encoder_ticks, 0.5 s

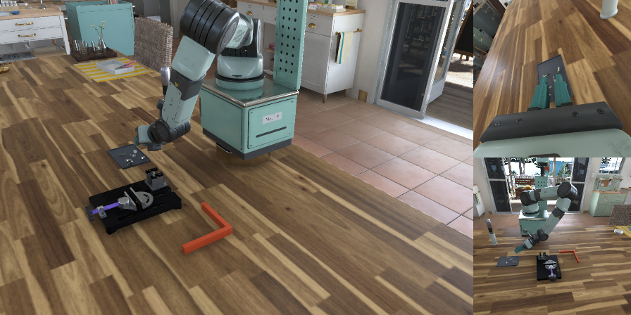R joints -46 70 -29 131 -73 28 27, 310 -134 78, 10 -85 -51, -96 5 -27, 16. Camera 706 934 613, -51 -71 -47, -81 58 1
1523,2839,1720,3543,1220,2366,2357,16

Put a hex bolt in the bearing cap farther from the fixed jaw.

1489,2880,1690,3570,961,2279,2384,16
